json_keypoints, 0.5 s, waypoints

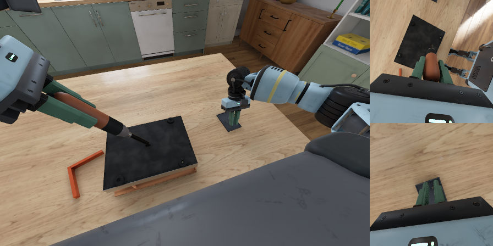R 472 -361 49, -37 2 -93, 6 100 -1, 14. L 392 96 364, 1 -43 -90, -98 -16 6, 32. Base. Head -18 53. Camera 181 -23 550, 57 -19 -80, -32 -95 0
{"right": {"points": [517.3, -363.5, 160.0, 471.4, -378.1, 48.8, 473.4, -344.6, 48.6]}, "left": {"points": [390.4, 148.0, 472.2, 366.4, 92.3, 365.5, 417.4, 100.7, 362.2]}, "base": [0.0, 0.0, 0.000], "head": [-0.321, 0.924]}

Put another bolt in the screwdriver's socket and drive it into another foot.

{"right": {"points": [517.3, -363.5, 159.5, 471.4, -378.1, 48.3, 473.4, -344.6, 48.1]}, "left": {"points": [386.7, 147.7, 473.3, 377.5, 93.2, 366.3, 397.2, 96.4, 364.8]}, "base": [0.0, 0.1, 0.000], "head": [-0.318, 0.925]}
